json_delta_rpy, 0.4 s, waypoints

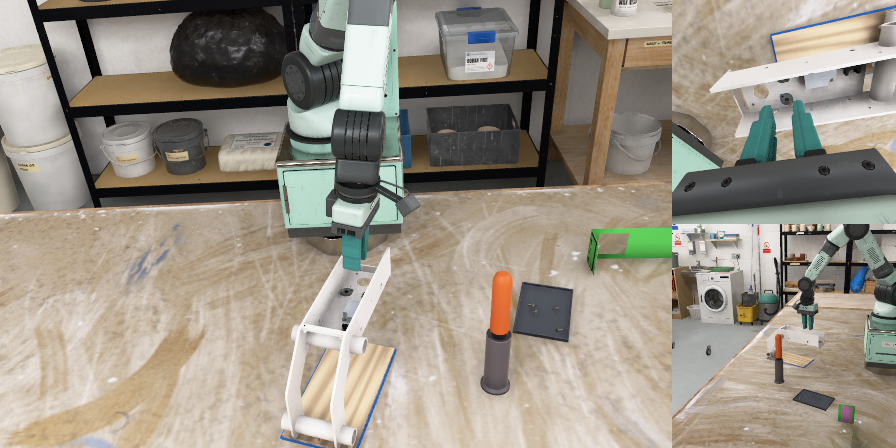R 385 36 963, -3 -9 -100, 95 -31 0, 22. Camera 1247 88 1579, -84 -8 -54, -4 100 -8

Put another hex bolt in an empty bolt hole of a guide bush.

{"arm": {"position": {"x": -34.6, "y": 150.5, "z": -30.2}, "rotation": {"roll": 2.7, "pitch": -0.9, "yaw": -2.3}, "grip": 0.23}}
